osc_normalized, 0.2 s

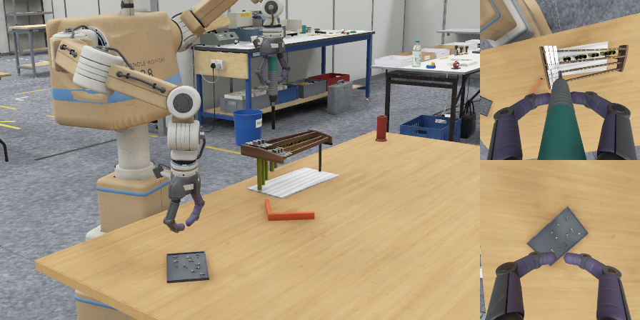R 409 -399 105, -12 14 -98, 21 97 11, 10, tips 0 -13 130, 0 13 131. L 387 217 343, 0 0 -100, 43 90 0, 24, tips 0 21 130, 0 -19 130. Base. Camera 1088 -1554 640, -40 87 -27, 91 41 -3

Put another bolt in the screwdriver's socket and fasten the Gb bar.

[0.000, -0.001, -0.259, -0.089, 0.067, -0.016, 0.84, 0.000, 0.000, 0.000, 0.000, 0.000, 0.000, 0.000, 0.000, 0.000, 0.000, 0.000, 0.000, 0.86, 0.000, 0.000, 0.000, 0.000, 0.000, 0.000, 0.000, 0.000, 0.000]
